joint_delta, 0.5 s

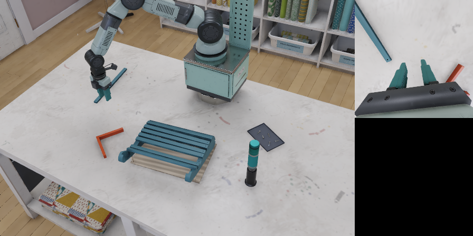R joints 61 57 20 89 -27 39 -21, 359 -430 90, -1 1 -100, 11 99 0, 36. Camera 1338 678 1272, -59 -41 -69, -51 85 -7

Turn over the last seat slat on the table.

R559598537314476590290500
